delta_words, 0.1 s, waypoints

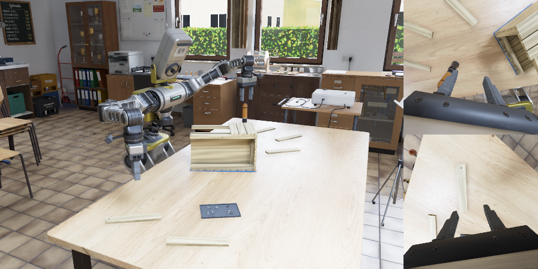R -241 493 1144, 0 100 0, -33 0 94, 58. L 253 371 1928, 0 100 0, -78 0 -63, 58. Base. Camera 662, 0 29 96, 100 0 0

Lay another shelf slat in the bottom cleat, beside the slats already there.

R left 50 down 29 near 21 cw 6 L away 1 ccw 1 B500500500
